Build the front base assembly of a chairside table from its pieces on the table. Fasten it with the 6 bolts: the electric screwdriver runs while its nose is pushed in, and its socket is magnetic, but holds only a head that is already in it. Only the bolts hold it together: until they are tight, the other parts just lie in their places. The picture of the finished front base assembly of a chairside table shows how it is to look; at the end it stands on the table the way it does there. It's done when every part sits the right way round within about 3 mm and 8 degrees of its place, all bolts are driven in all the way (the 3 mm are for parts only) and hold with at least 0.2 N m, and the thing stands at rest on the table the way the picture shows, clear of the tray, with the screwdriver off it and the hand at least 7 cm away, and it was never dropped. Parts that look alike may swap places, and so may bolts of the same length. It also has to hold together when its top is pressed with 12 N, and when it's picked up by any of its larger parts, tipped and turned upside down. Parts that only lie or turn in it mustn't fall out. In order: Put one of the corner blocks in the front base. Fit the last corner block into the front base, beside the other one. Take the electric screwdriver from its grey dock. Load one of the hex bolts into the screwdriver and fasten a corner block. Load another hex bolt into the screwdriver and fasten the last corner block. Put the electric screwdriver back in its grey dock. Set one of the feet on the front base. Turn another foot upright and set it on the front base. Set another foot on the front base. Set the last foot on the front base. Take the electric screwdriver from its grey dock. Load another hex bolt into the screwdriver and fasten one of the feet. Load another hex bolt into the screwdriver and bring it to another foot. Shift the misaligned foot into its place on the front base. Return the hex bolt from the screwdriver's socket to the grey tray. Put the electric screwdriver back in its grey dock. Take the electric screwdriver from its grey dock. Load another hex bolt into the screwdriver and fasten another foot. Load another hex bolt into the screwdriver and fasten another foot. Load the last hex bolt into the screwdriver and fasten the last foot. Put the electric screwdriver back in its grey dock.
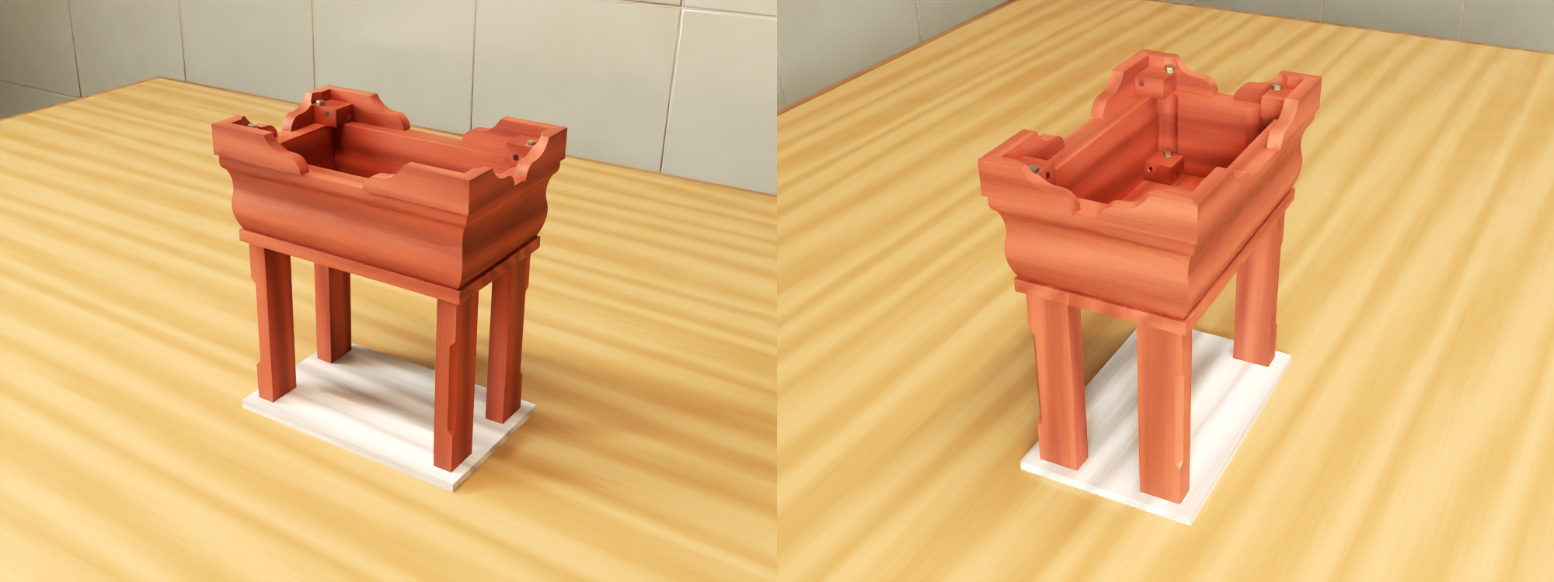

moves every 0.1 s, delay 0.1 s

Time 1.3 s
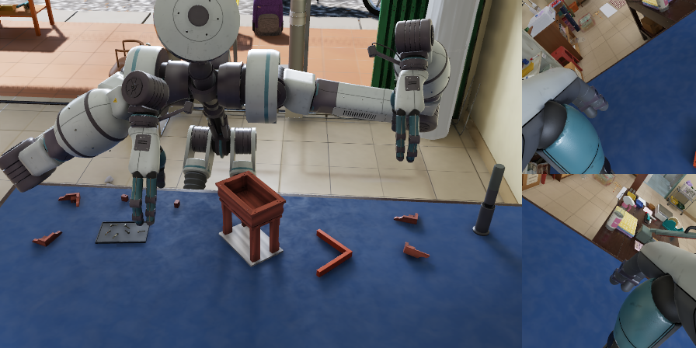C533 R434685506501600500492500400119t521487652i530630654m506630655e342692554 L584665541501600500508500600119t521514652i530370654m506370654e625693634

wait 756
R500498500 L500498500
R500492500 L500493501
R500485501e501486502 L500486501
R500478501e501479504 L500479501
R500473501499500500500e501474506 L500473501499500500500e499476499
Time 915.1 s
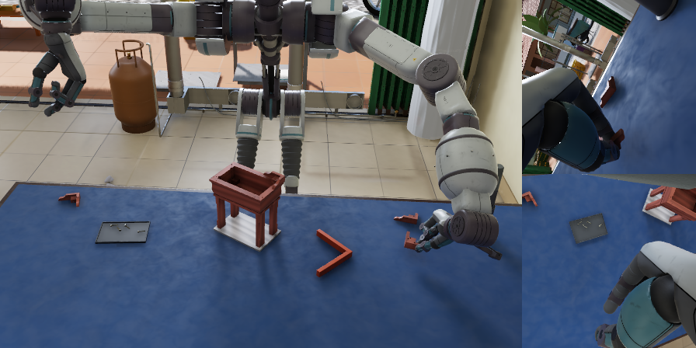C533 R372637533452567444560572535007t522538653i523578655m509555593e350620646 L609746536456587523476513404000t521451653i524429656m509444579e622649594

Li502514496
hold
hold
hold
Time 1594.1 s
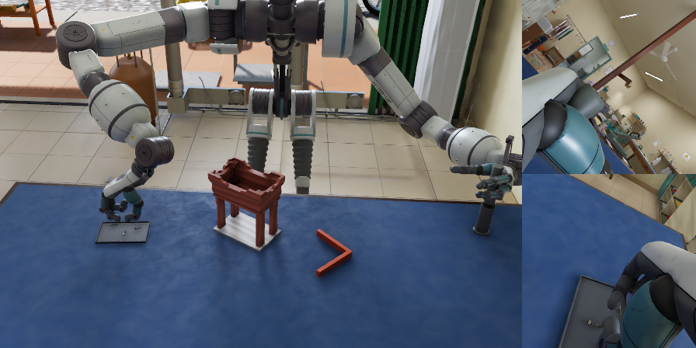C533 R396748567502599489402504517002t524542633i527575636m509554593e358643647 L645709562402492484483519597119t522514652i529375655m506370654e647732697

L515473502
L509462501
L505458500
L503459500
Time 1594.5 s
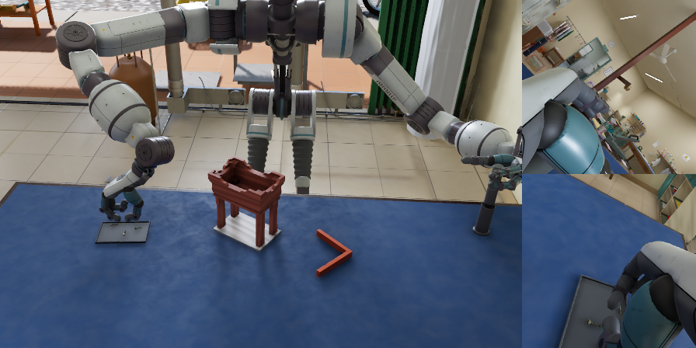C533 R396748567502599489401504517002t524542633i527575636m509554593e358644647 L651697562402492484483519597119t522514652i529375655m506370654e653727697

L502463500
L502469501e512488501
L501474501
L501483500
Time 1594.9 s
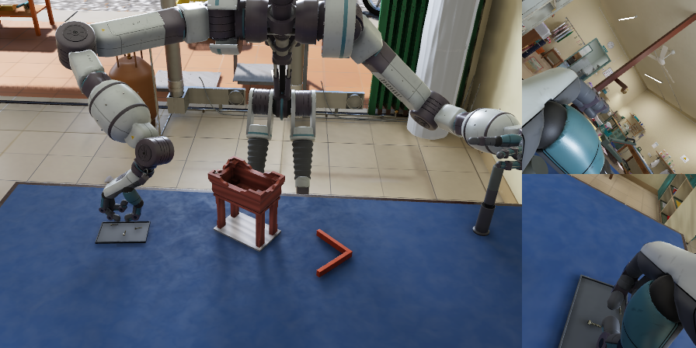C533 R396748567502599489402504517002t524542633i527575636m509554593e358644647 L652683563402492484483519597119t522514652i529375655m506370654e657722697

hold
hold
hold
hold
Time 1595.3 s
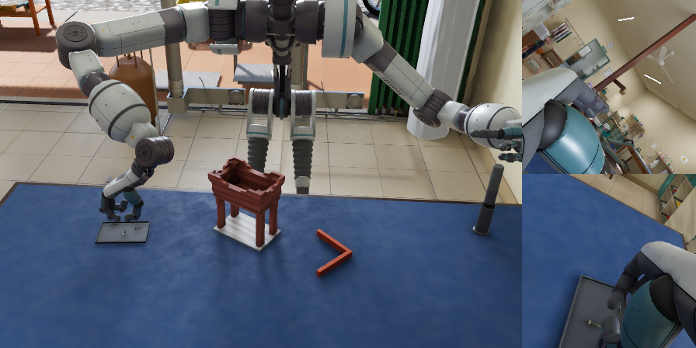C533 R396748567502599489402504517002t524542633i527575636m509554593e358644647 L652680562402492484483519597119t522514652i529375655m506370654e658721697

hold
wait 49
L501501500500501500500
L507509500501504499500
L515519498503507499500
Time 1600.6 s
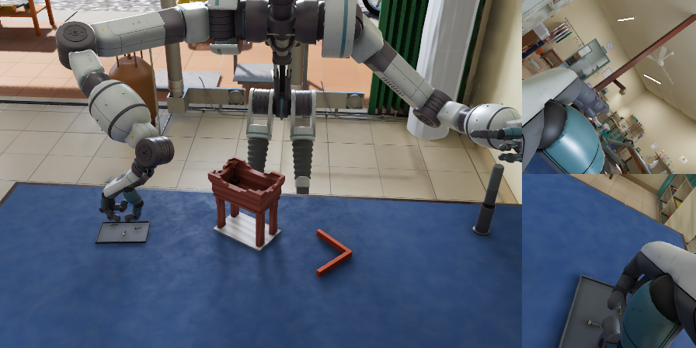C533 R396748567502599489402504517002t524542633i527575636m509554593e358644647 L652680563401492485484519597119t522514652i529375655m506370654e658721696

L525531497506513497500
L531538496508518496500
L533541497509520494500
L530541497509520494500e522460451
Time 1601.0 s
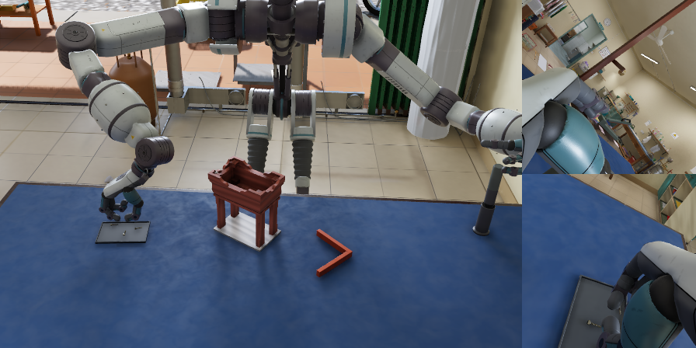C533 R396748567502599489402504517002t524542633i527575636m509554593e358644647 L662693562400496504504510599119t522514652i529375655m506370654e665712682

L526536498508517494500
L521532500506513495500
L509527501504508496500
L498521502
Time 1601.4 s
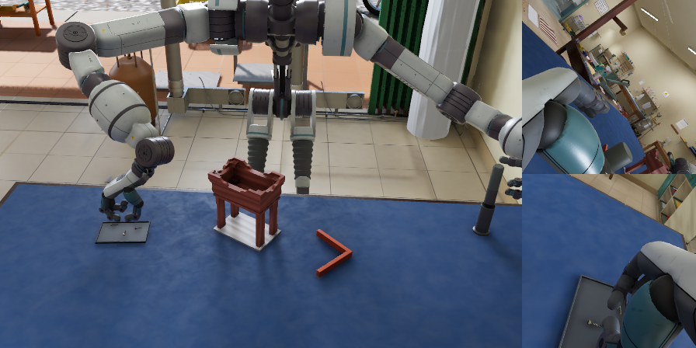C533 R396748566502599489402504517002t524542633i527575636m509554593e358644647 L673708563403500525525500597119t522514652i529375655m506370654e668702665

L494513503
hold
L499501500
hold
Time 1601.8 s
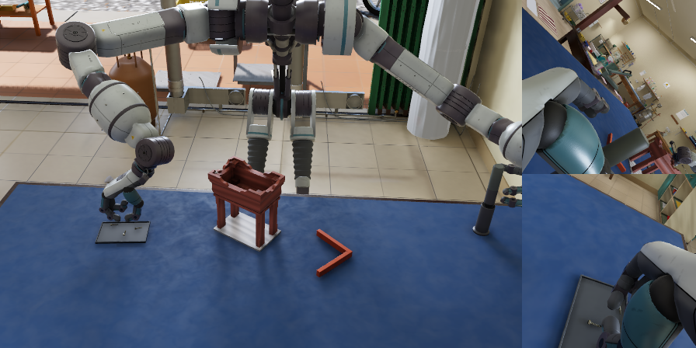C533 R396748567502599489401504517002t524542633i527575636m509554593e358644647 L671712564404501527527499596119t522514652i529375655m506370654e667703665

hold
hold
hold
hold
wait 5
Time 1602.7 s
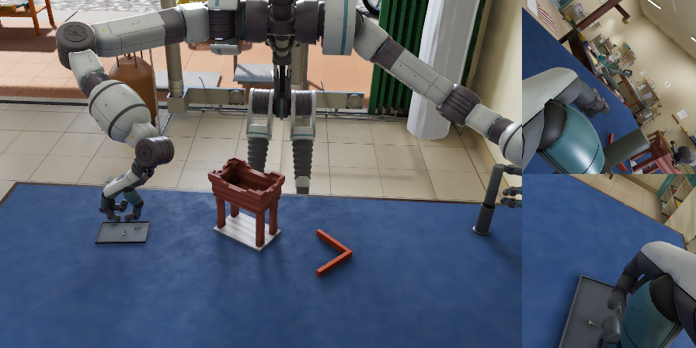C533 R396748567502599489402504517002t524542633i527575636m509554593e358644647 L671713564404502527527498596119t522514652i529375655m506370654e667703665

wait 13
Le502496501
L492500503
L482501507
L473502510
L470500511
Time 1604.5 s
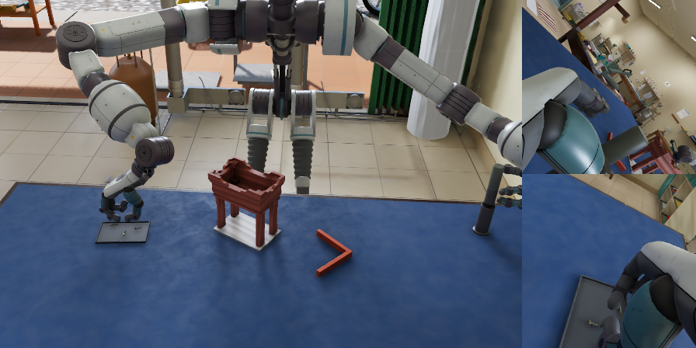C533 R396748566502599489402504517002t524542633i527575636m509554593e358644647 L666713565404502527527498596119t522514652i529375655m506370654e668705672

L469500511500500500500
L469501510
L471501509
L473501507e497506520
